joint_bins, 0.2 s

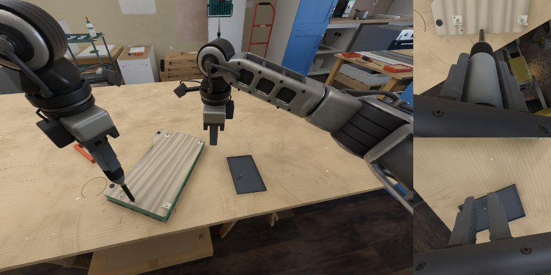R joints 82 8 -72 82 -101 105 -20, 456 9 159, 0 0 -100, 100 1 0, 14. L joints 117 63 -99 131 -70 93 38, 314 216 217, 1 -1 -100, -50 -86 1, 32. Torso joints 340. Base. Head 4 42. Camera 124 6 460, 74 5 -67, 7 -100 0

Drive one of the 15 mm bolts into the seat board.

128 128 128 128 128 128 128 33 128 128 128 128 128 128 128 0 128 128 128 128 128 128
